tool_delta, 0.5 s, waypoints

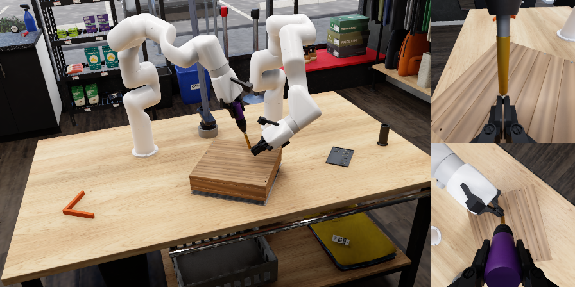R 39 605 1334, 34 94 -1, -55 18 -82, 36. L 116 788 1346, -83 54 -14, -17 0 99, 2. Camera 946, -3 49 87, 100 6 0

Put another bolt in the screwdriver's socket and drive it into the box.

R500500499500500500464 L504500500500500500498
